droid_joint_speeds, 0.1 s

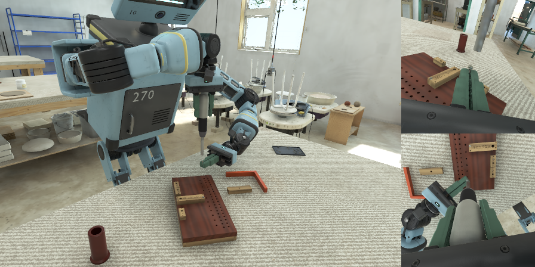R joints 117 15 -81 109 -81 98 119, 380 -4 1072, 0 1 -100, -42 -91 -1, 35. L joints 67 44 -87 102 -12 29 -121, 383 9 879, 0 -100 -8, -100 0 1, 2. Torso joints 455. Base. Camera 907 -564 1303, -64 67 -37, 71 70 4

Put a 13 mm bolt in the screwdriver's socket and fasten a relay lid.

[0.00, 0.00, 0.00, 0.00, 0.00, 0.00, 0.00, 0.99, 0.00, 0.00, 0.00, 0.00, 0.00, 0.00, 0.00, 1.00, 0.000, 0.000, 0.000, 0.00]
